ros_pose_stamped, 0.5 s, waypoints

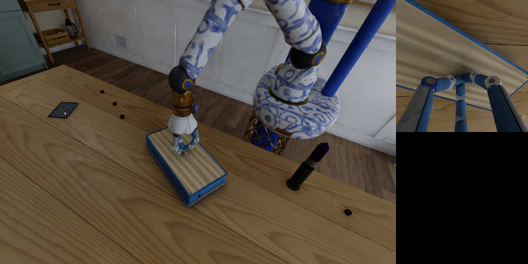R 465 -251 82, 5 9 -99, 45 89 11, 4, tips 0 -8 142, 10 2 142, -11 3 142. Base. Camera 851 -33 577, -67 -30 -68, -48 87 9
pose: {position: {x: 0.4653, y: -0.2514, z: 0.0816}, orientation: {x: 0.231, y: 0.971, z: 0.051, w: 0.015}}
gripper: {position: 0.0041}
thumb: {thumb_x: 0.0000, thumb_y: -0.0084, thumb_z: 0.1415}
index: {index_x: 0.0100, index_y: 0.0022, index_z: 0.1423}
middle: {middle_x: -0.0111, middle_y: 0.0032, middle_z: 0.1425}
base: {forward: 0.0000, left: 0.0000, turn_left: 0.000}

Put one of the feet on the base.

pose: {position: {x: 0.4662, y: -0.2504, z: 0.1220}, orientation: {x: 0.231, y: 0.973, z: 0.015, w: 0.001}}
gripper: {position: 0.0274}
thumb: {thumb_x: 0.0000, thumb_y: -0.0224, thumb_z: 0.1460}
index: {index_x: 0.0199, index_y: 0.0111, index_z: 0.1461}
middle: {middle_x: -0.0192, middle_y: 0.0116, middle_z: 0.1468}
